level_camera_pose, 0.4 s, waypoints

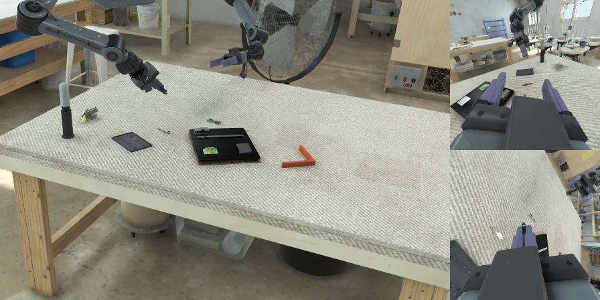R -223 701 1925, 47 61 63, 66 -72 21, 6. L 9 657 2119, -77 10 -63, -59 29 76, 78. Base. Camera 1663, 3 45 89, 100 -6 0
R444675731547561563566428521006 L502664780423510437441529576078 B500500500

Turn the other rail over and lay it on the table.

R452688741542581540588452506000
